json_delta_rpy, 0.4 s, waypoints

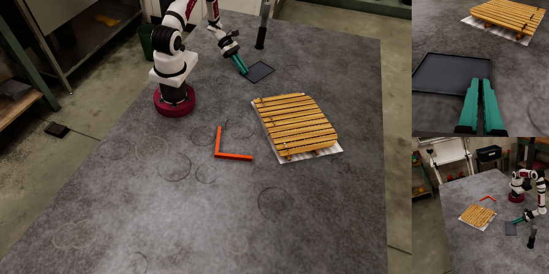R 213 297 17, 77 -36 -53, -42 -91 0, 6. Camera 403 -648 745, -23 56 -79, 93 38 0

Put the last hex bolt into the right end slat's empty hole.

{"arm": {"position": {"x": 3.4, "y": -3.0, "z": 12.0}, "rotation": {"roll": 0.0, "pitch": 0.1, "yaw": 0.1}, "grip": 0.00}}
